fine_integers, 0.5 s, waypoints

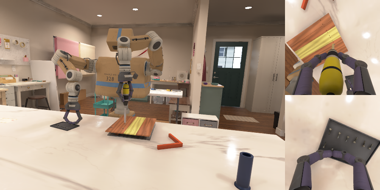R 429 -170 10, 10 1 -99, 15 -99 0, 0, tips 0 -8 129, 0 6 129. L 463 190 209, -1 5 -100, 91 -42 -3, 25, tips 0 21 145, 0 -20 146. Base. Camera 1327 492 378, -96 -23 -16, -24 97 4
42920,-16976,969,-31243,-2318,-1593,0,0,-808,12916,0,612,12897,46262,18979,20914,-26113,-16678,-280,2477,0,2133,14539,0,-2004,14624,0,0,0

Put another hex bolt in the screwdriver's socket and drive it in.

42915,-16974,973,-31243,-2318,-1593,15,0,-623,12787,0,371,12688,46363,19162,20115,-26108,-16676,-290,970,0,-253,13453,0,1223,13104,0,4,0
